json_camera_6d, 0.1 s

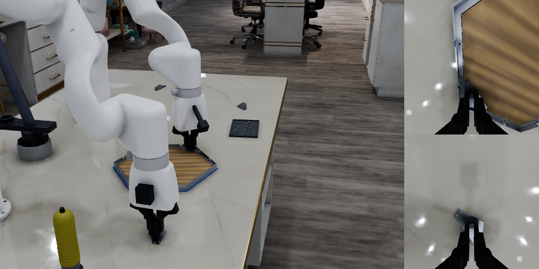R -104 199 1041, 2 92 39, 96 9 -26, 7. L -36 21 1423, 2 92 39, -90 19 -40, 7. Camera 620, -2 -92 -39
{"right": {"position": [-0.104, 0.199, 1.041], "rotation": [0.279, -0.379, 0.882, 0.960, 0.095, -0.263], "gripper": 0.007}, "left": {"position": [-0.036, 0.021, 1.423], "rotation": [0.443, 0.342, -0.829, -0.896, 0.190, -0.401], "gripper": 0.007}}

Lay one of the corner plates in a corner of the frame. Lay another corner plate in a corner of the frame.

{"right": {"position": [-0.104, 0.199, 1.041], "rotation": [0.278, -0.379, 0.882, 0.960, 0.094, -0.263], "gripper": 0.000}, "left": {"position": [-0.036, 0.021, 1.423], "rotation": [0.443, 0.342, -0.828, -0.896, 0.190, -0.401], "gripper": 0.000}}
